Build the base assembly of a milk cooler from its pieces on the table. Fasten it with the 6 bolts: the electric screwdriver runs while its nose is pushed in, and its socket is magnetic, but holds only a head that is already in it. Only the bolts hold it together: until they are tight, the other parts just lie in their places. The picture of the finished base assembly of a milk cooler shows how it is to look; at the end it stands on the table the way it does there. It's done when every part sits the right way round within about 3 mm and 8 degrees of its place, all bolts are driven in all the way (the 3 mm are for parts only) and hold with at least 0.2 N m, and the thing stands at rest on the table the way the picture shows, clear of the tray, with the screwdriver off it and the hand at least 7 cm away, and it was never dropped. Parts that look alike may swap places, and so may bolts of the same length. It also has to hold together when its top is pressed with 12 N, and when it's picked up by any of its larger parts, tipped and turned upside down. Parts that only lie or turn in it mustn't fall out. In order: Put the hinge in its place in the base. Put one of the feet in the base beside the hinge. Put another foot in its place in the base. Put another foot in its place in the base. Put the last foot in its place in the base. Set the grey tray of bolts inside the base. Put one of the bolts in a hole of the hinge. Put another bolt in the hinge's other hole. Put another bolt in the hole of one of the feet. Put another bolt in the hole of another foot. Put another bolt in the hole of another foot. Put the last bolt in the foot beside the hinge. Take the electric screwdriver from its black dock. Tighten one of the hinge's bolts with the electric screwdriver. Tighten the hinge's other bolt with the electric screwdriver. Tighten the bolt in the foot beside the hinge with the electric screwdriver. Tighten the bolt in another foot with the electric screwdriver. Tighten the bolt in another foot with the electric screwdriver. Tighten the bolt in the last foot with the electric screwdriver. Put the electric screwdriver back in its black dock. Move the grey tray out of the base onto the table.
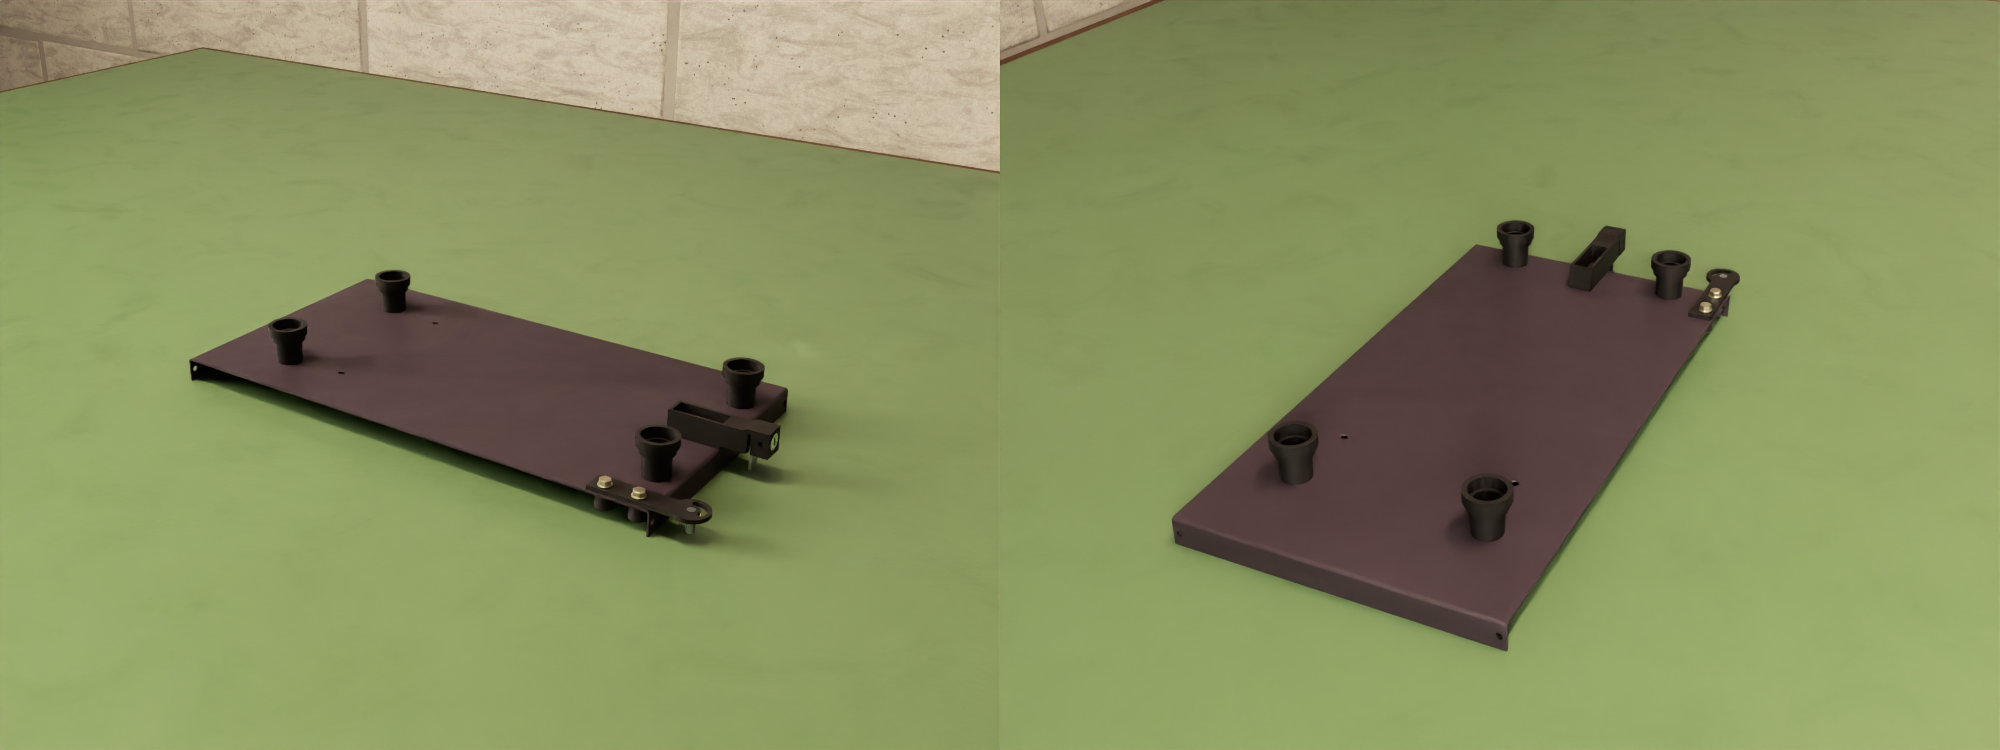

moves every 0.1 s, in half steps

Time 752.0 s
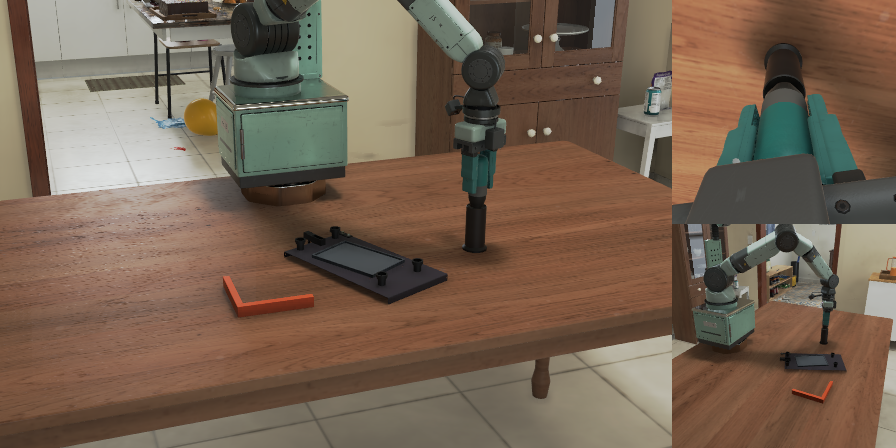C520 R565640673500600500424500435037e507529696

R500502500
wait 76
R502500501500500500521
hold
hold
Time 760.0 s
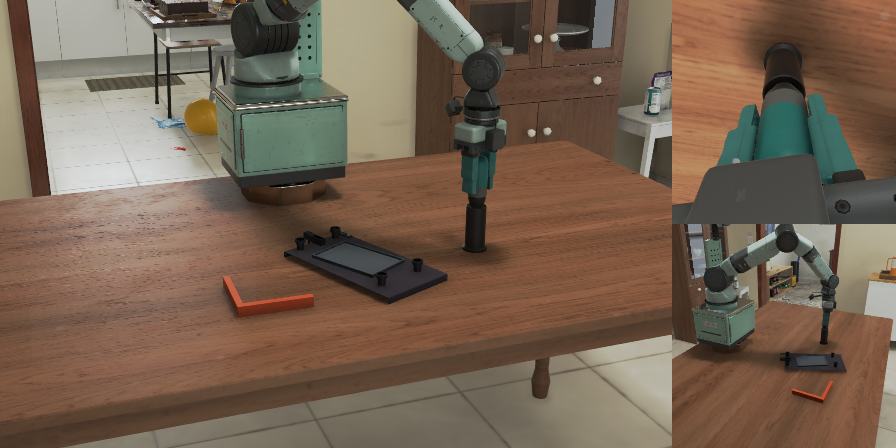C520 R565640673499600500424499435037e507529695

hold
hold
R500502500
hold
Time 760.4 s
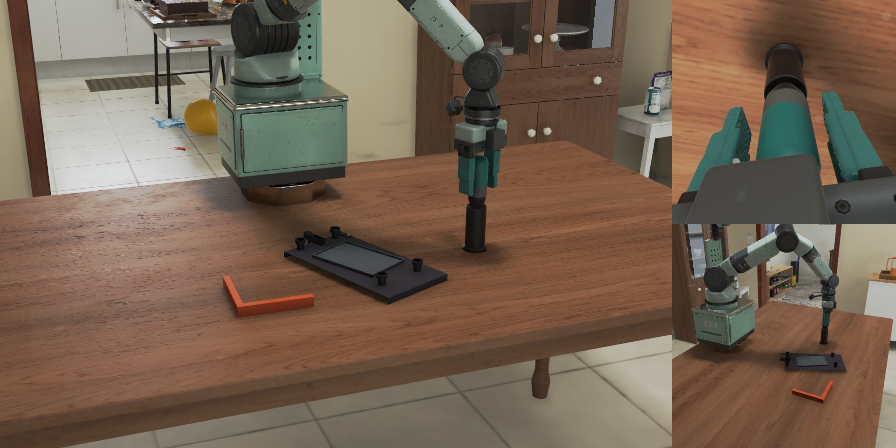C520 R565640673499600500424499435058e507529696

hold
R498484499
R500458500
R501432498
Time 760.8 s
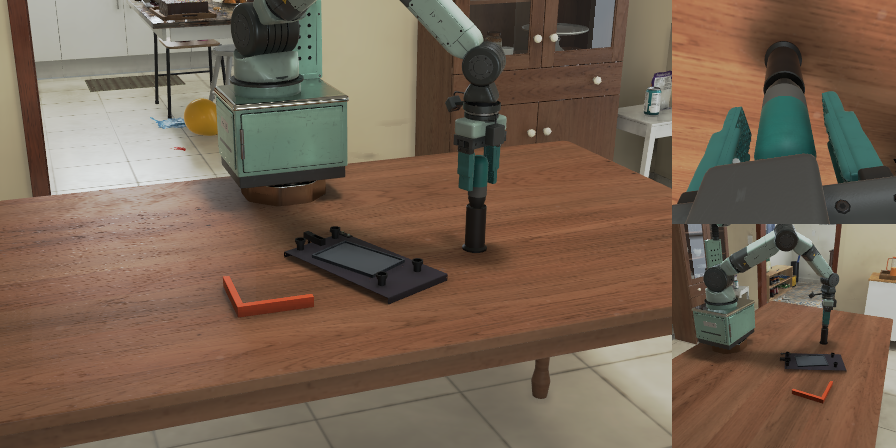C520 R565636673499600500424500435058e506527696

R498414499
R489404494
R476410491500496500500
R456440484500494500506e449462502
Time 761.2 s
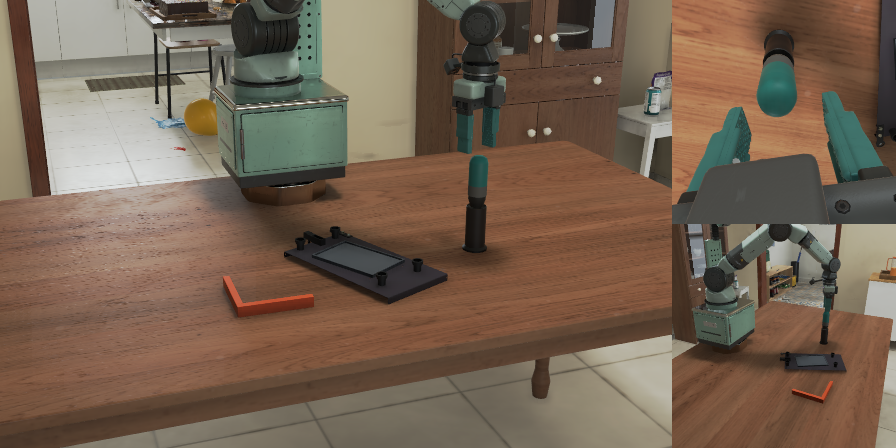C520 R563617672500600500425499434058e499517701

R430484475500494500500
R415522468502494501500
R415540468
R415550468500496500500
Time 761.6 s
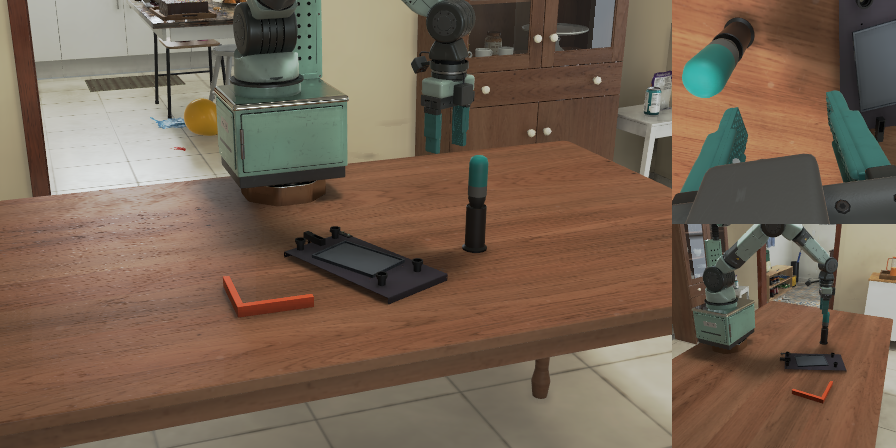C520 R546619666499600500427500431064e488513698

R419554469500494500500
R422556469
R425558469500496500500
R426560470
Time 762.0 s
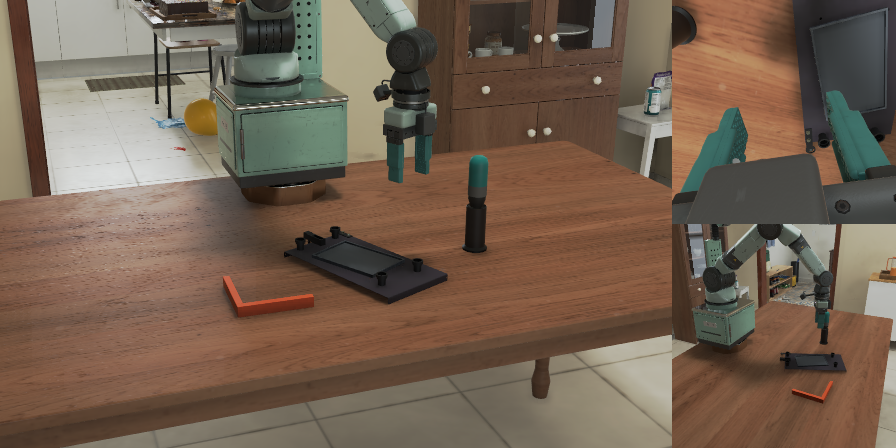C520 R529631659500600500430500429064e481516692

R425566471500496500500
R431570474500496500500
R437576476500496500500
R447578479498494499500
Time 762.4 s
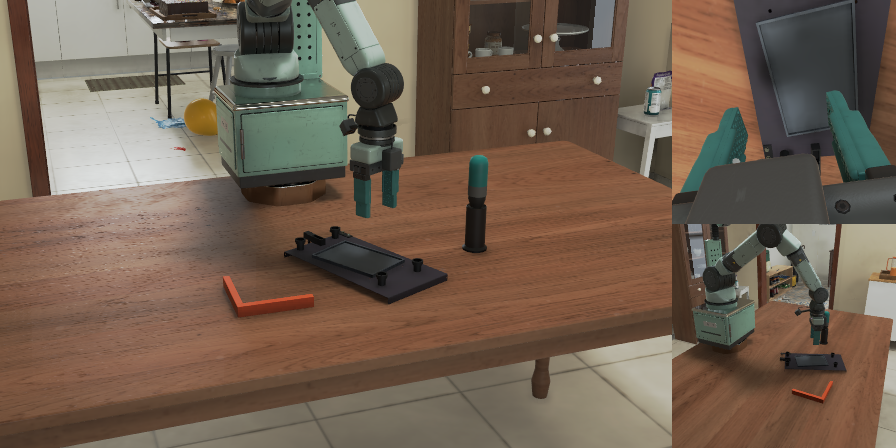C520 R514646654500600500432500427064e476523685

R454584483
R471574489500496500500e497552469
R484562494
R496538499
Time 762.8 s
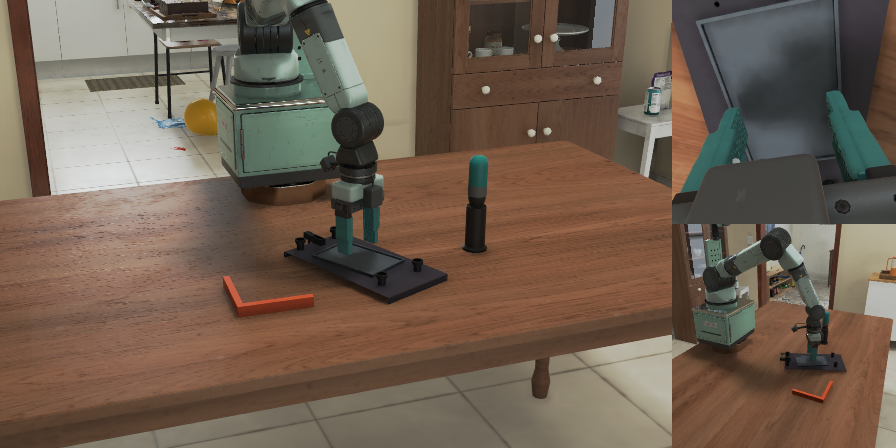C520 R507662651500600501435501424064e474534678

R499516502
hold
hold
hold
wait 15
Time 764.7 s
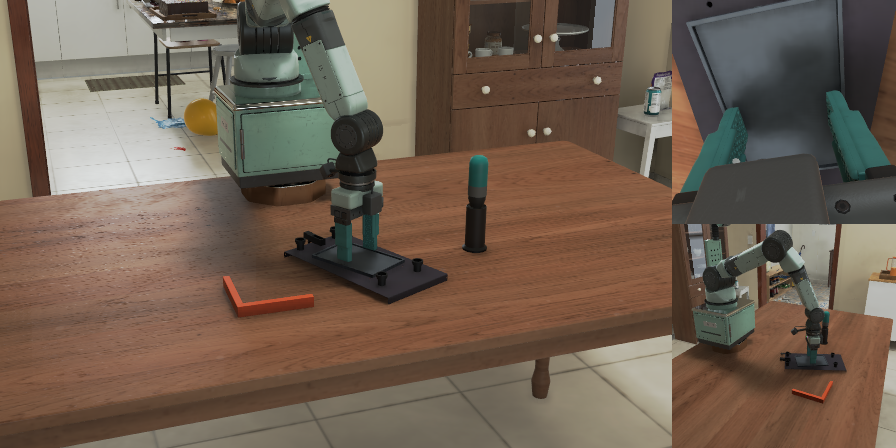C520 R507664651500600500434500424064e475535678

R501504498
R503508497
R503508497
R503506500
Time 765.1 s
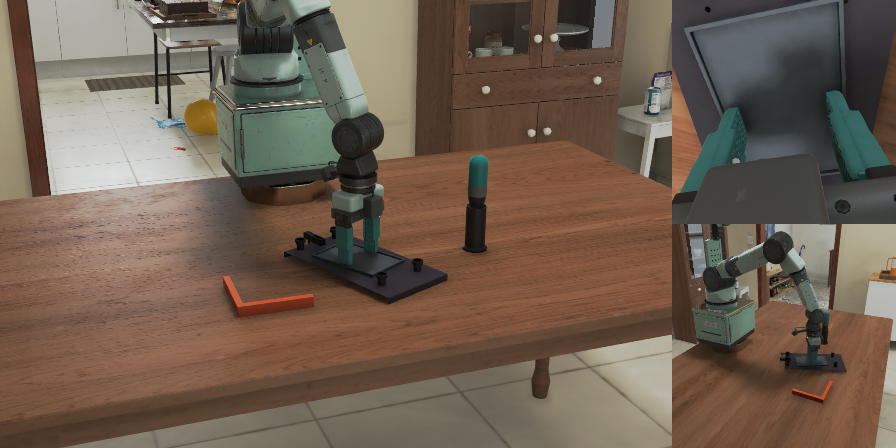C520 R508665651500600500434500424064e476536677

R502506501
hold
R500502500
hold
R500502500500500500520
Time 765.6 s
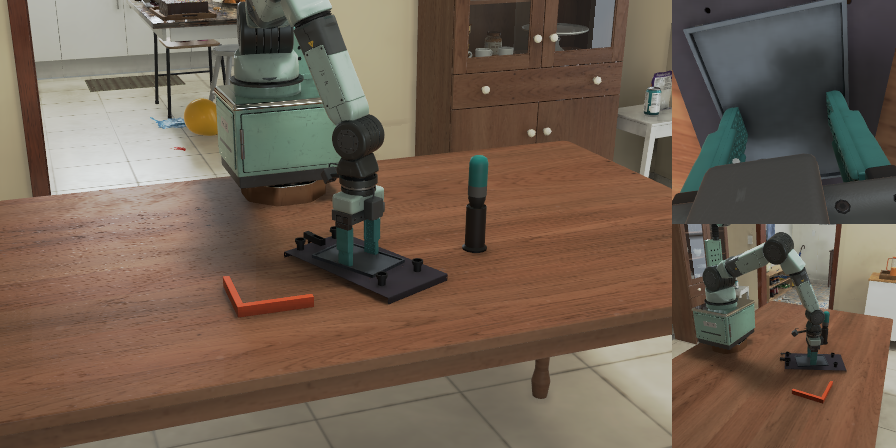C520 R508666651500600500434500424064e476537677

R499502502
hold
hold
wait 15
R497484500
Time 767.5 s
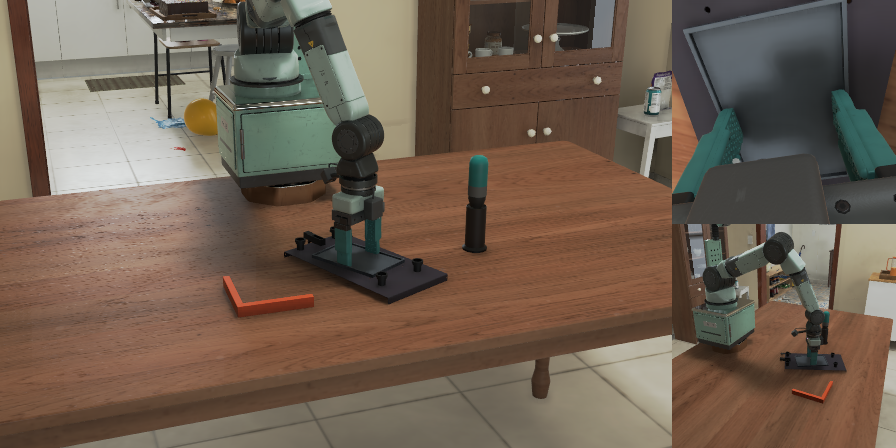C520 R508666651500600500435500424071e476537677

R497462500
R510446513
R519448539
R529462563
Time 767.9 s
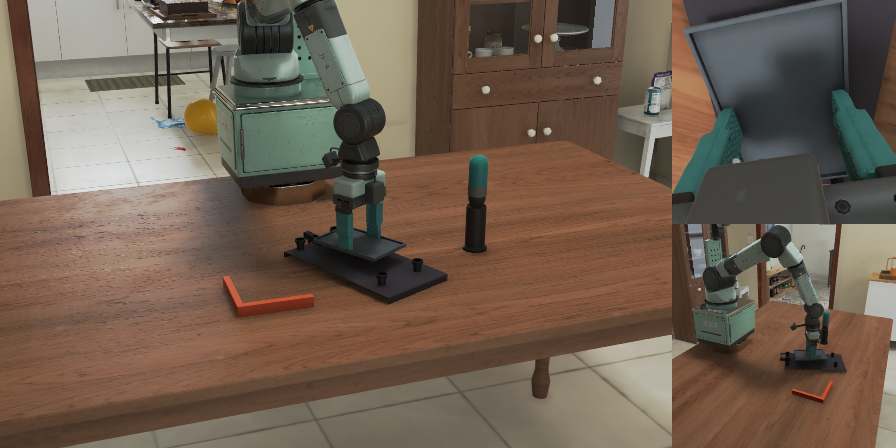C520 R509658655500600500434500424071e476530681

R531476572
R531486578
R533490579
R531494578
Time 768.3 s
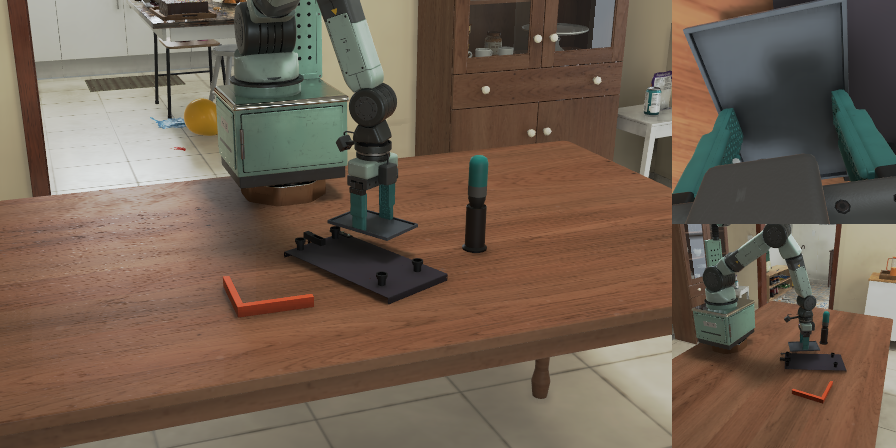C520 R516656671500600500434500425071e487523689

R532498584
R530502582
R530506580
R527518571
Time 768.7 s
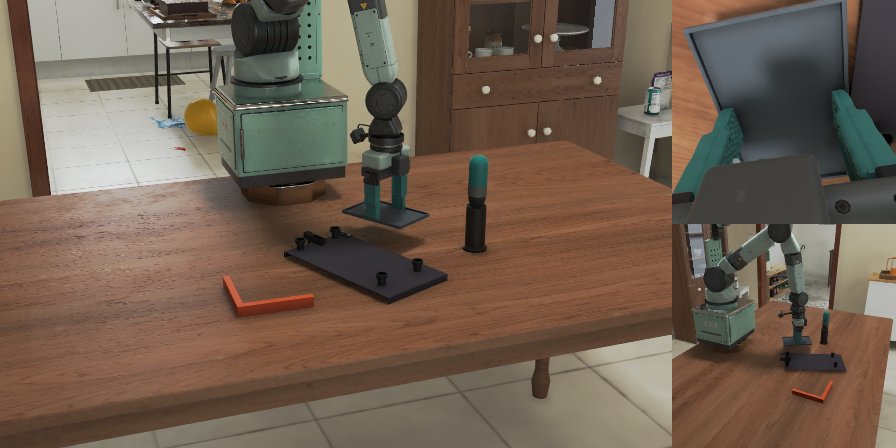C520 R523657689500600500434500425071e501520698

R521532559
R512538539
R504536517
R499522502
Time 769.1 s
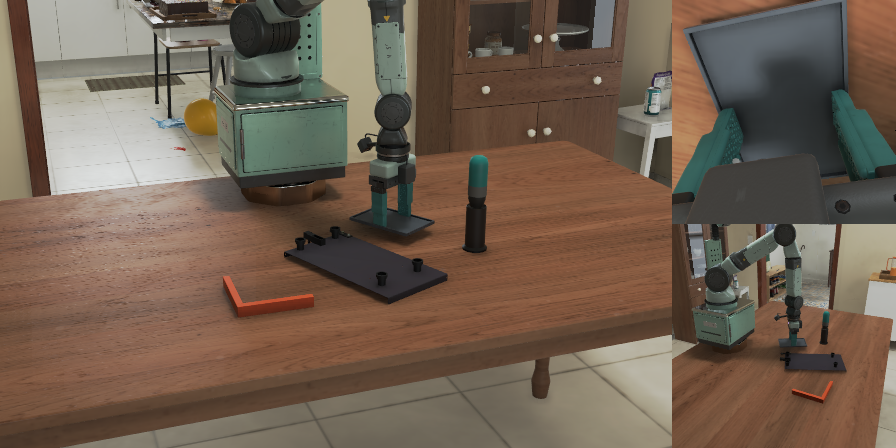C520 R526666697500600500434500424071e514526704

hold
R501496498
hold
hold
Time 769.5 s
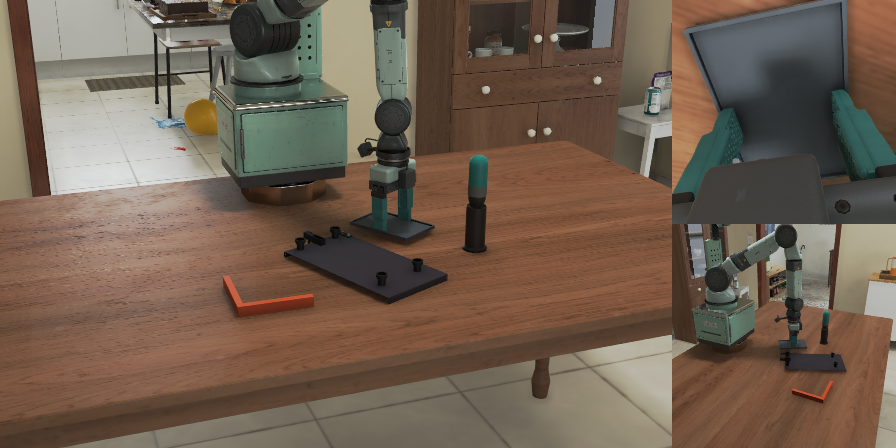C520 R526667697500600500434500424071e515528703

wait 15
R500496500
R500500500
R500502500
R500502500
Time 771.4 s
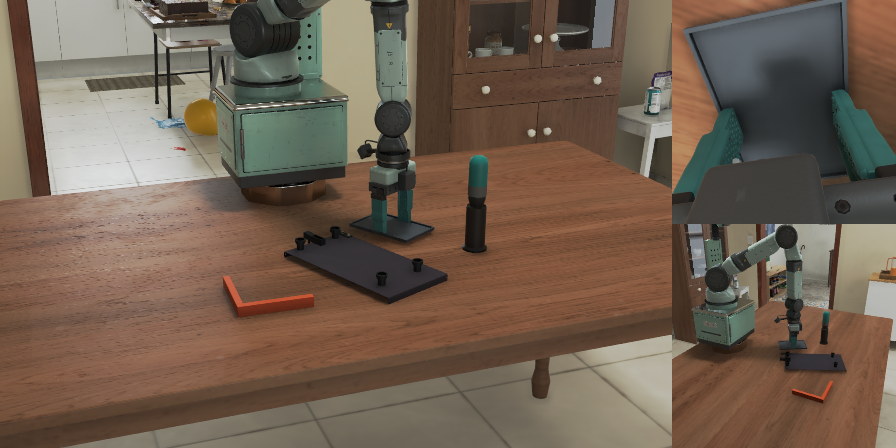C520 R526668697500600500434500424071e515529703

R501502498
R501502498
R500502500
R500502500
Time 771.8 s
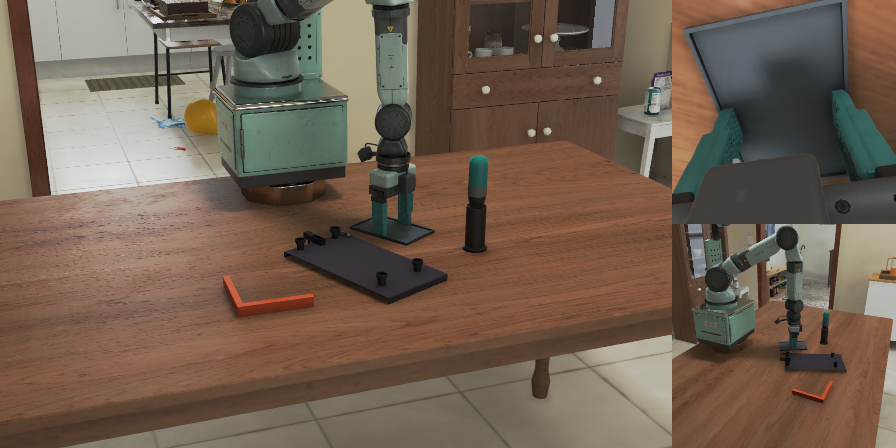C520 R526670697500600500434500424071e516530703

R500502500
hold
hold
hold
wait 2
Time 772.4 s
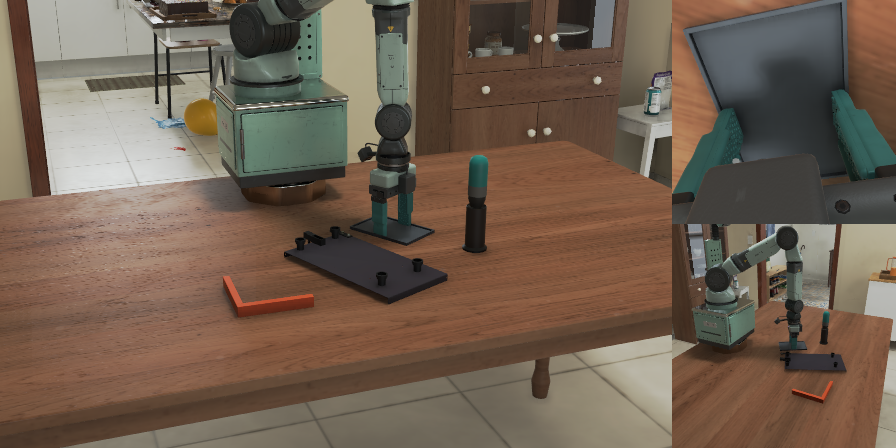C520 R526670697500600500434500424071e516530703

hold
hold
hold
hold
hold
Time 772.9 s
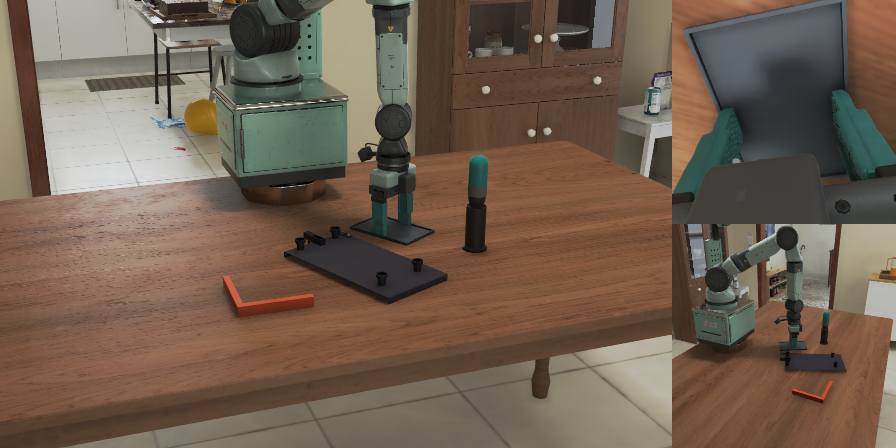C520 R526670697500600500434500424071e516530703

hold
hold
hold
hold
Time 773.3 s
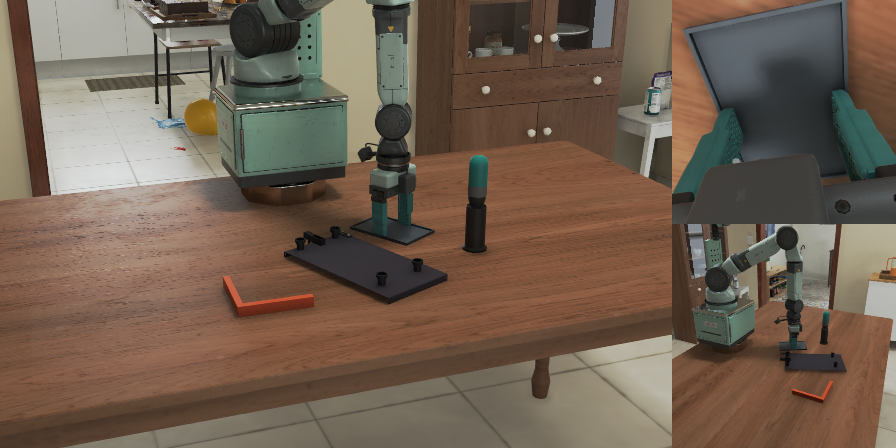C520 R526670697500600500434500424071e516530703

hold
hold
hold
hold
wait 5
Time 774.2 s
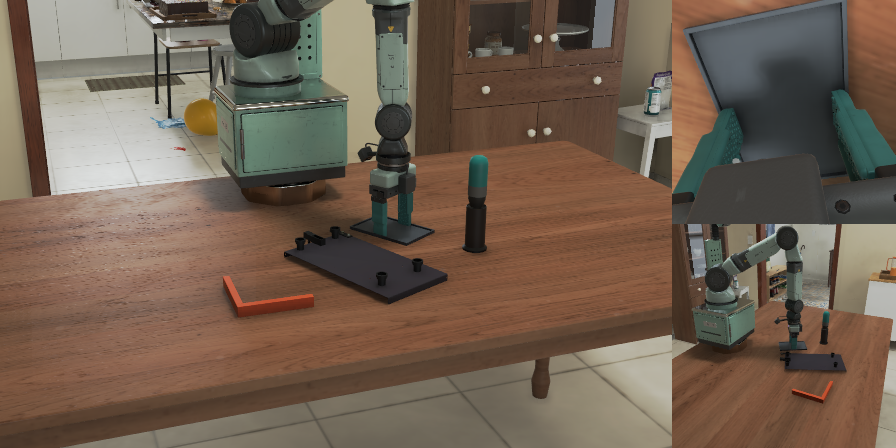C520 R526670697500600500434500424071e516530703

hold
hold
hold
hold
hold
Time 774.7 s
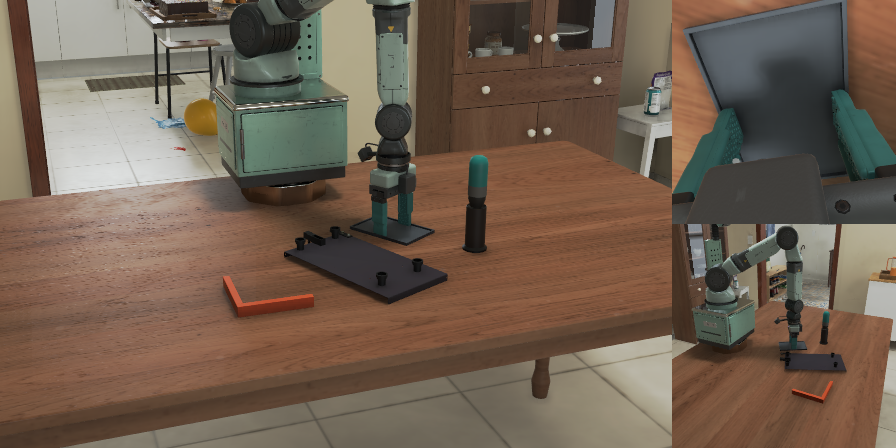C520 R526670697500600500434500424071e516530703

hold
hold
hold
hold
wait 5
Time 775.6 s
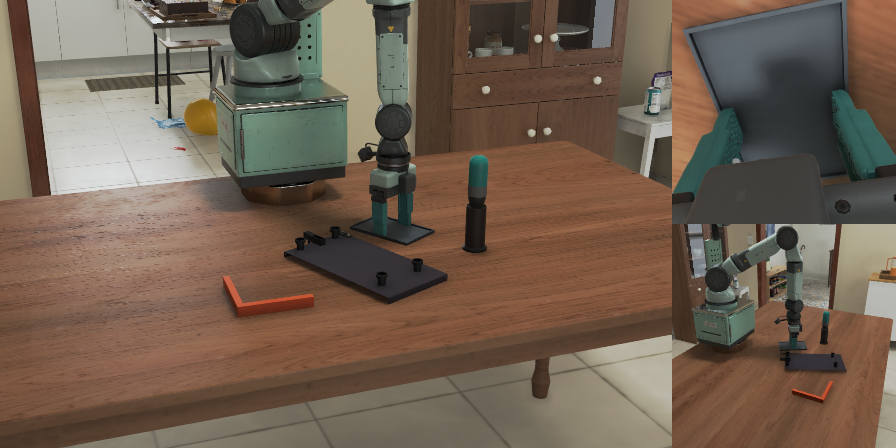C520 R526670697500600500434500424071e516530703

hold
hold
hold
hold
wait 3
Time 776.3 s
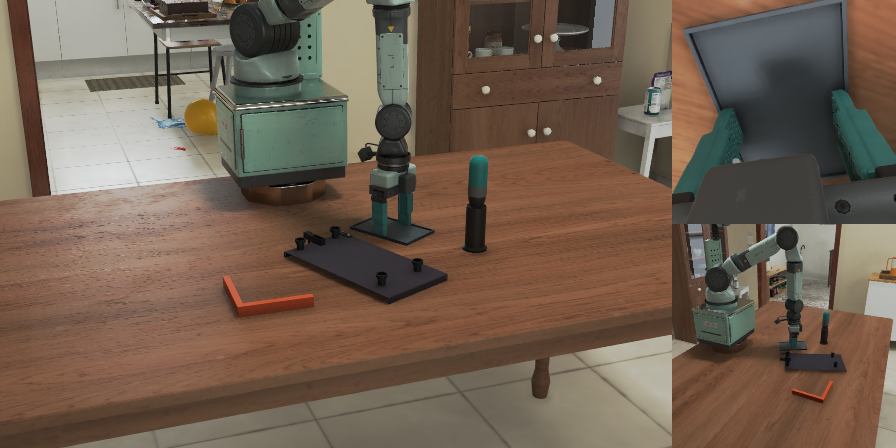C520 R526670697500600500434500424071e516530703

hold
hold
hold
hold
hold
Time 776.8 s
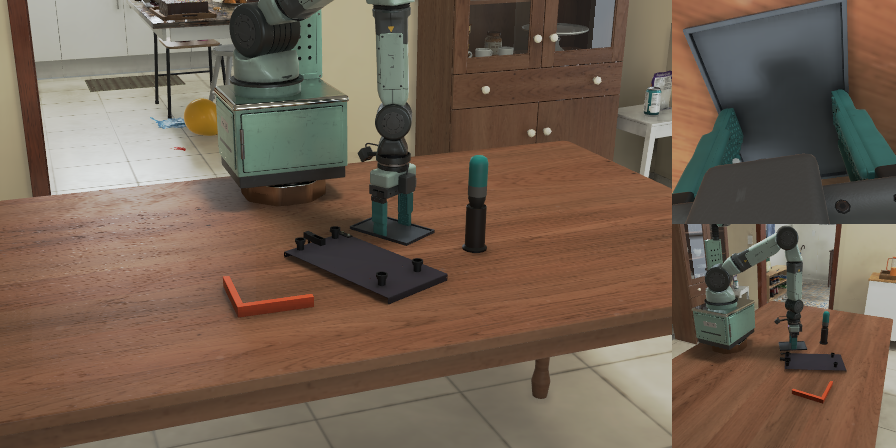C520 R526670697500600500434500424071e516530703

hold
hold
hold
hold
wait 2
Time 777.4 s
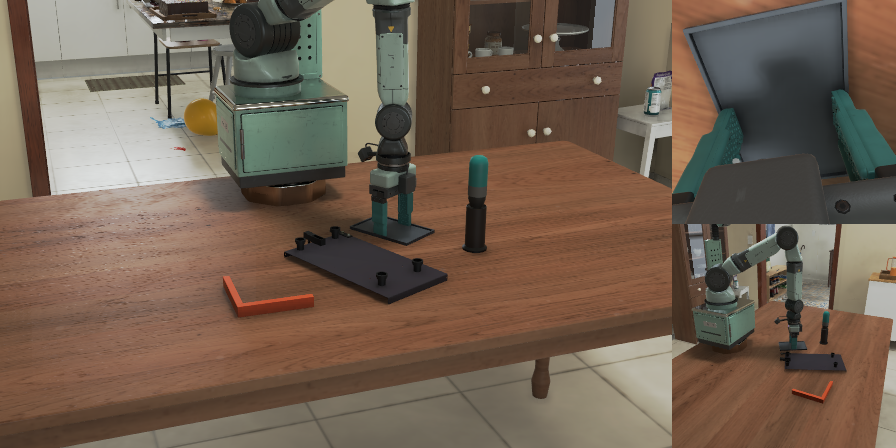C520 R526670697500600500434500424071e516530703

hold
hold
hold
hold
hold
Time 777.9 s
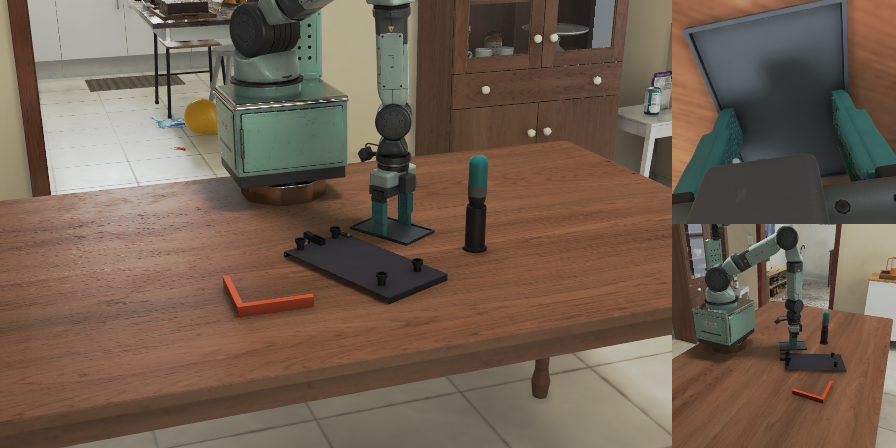C520 R526670697500600500434500424071e517530703

hold
hold
hold
hold
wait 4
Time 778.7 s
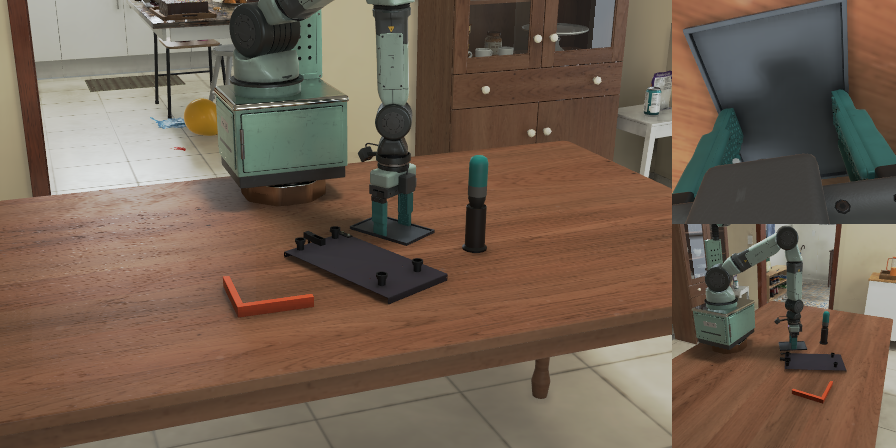C520 R526670697500600500434500424071e517530703

hold
hold
R500502500501500498490
R500502500501500498490
R500502500500500500490
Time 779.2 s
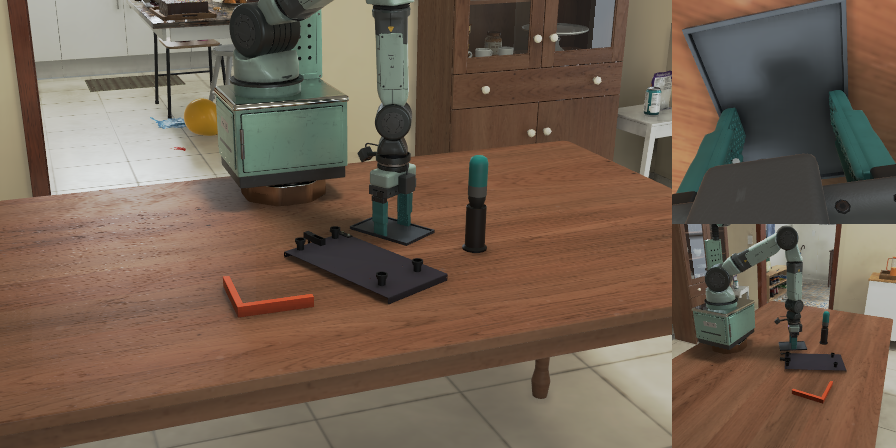C520 R526670697500600500434500425068e516530703

hold
R502496501
R502484501501500498503
R502466501
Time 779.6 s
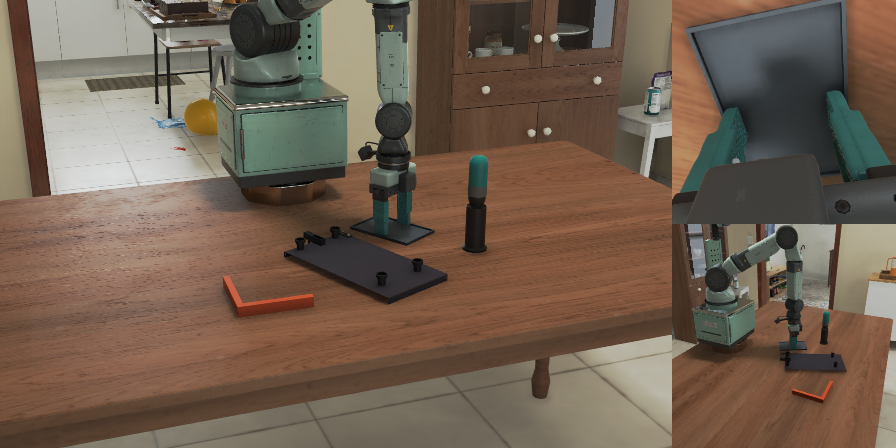C520 R526668697500600500434500425064e515529703

R502444504
R504430508
R507422514e444438514
R507426516
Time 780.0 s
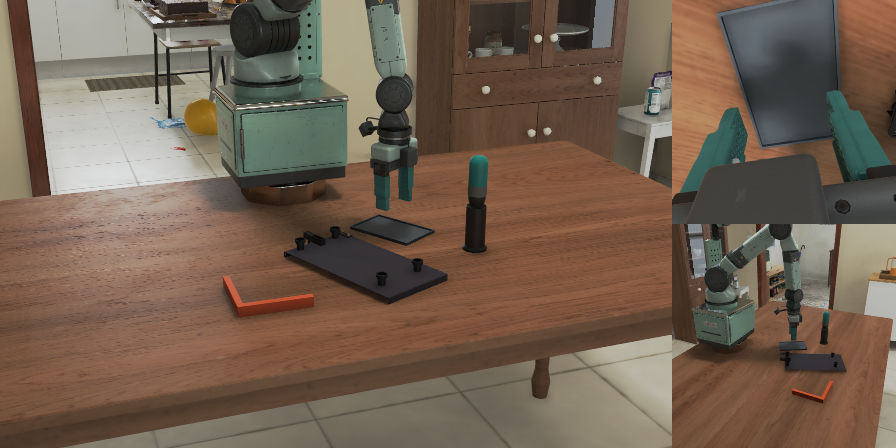C520 R527654699501600500435501424064e506517706

R507440516
R506458515
R504480508
hold
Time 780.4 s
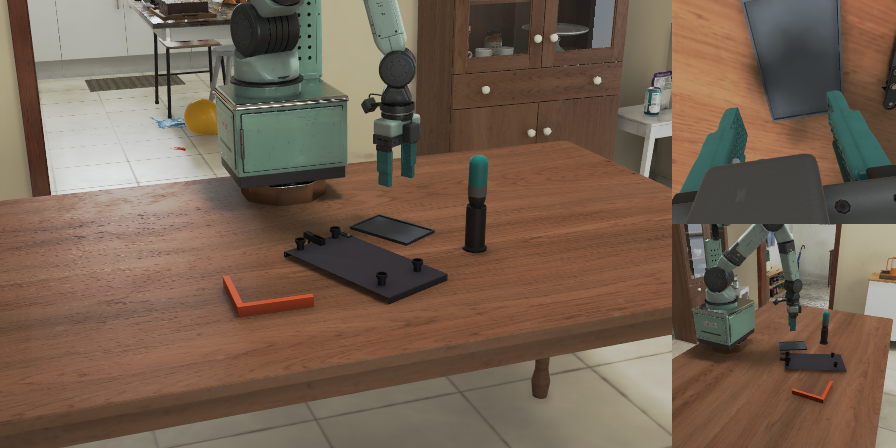C520 R528645702500600500434500424064e500510709

R500500500
hold
hold
hold
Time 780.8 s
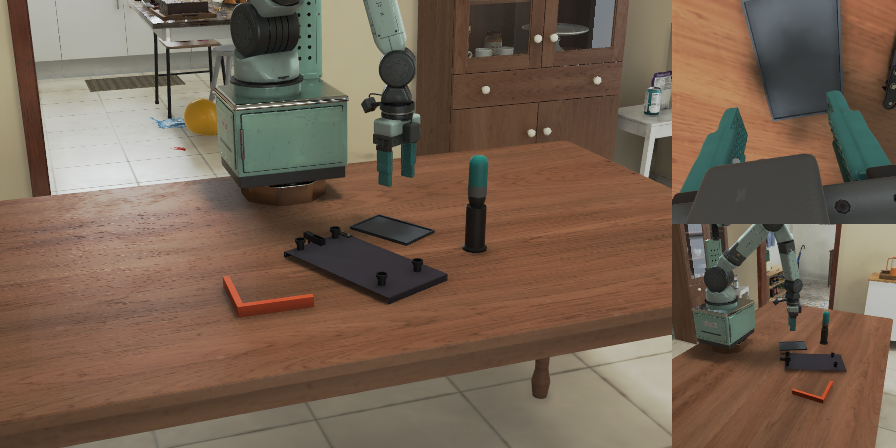C520 R528645702500600500434501424064e500510709

hold
hold
hold
hold
